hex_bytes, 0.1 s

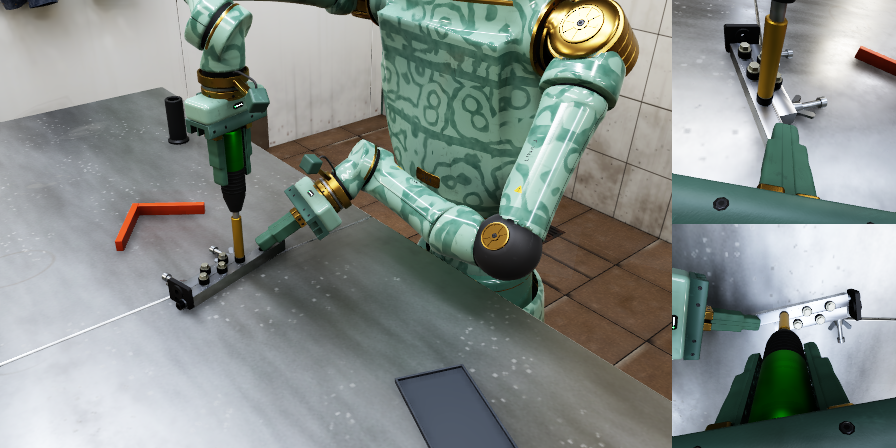R -152 430 873, 0 100 0, -62 0 -78, 36. L -117 579 915, -81 48 -33, -38 0 93, 0. Base. Camera 613, 0 51 86, 100 0 0

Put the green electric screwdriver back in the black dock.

7E77F37A0800800800C3C800800800800800800FFF800800800
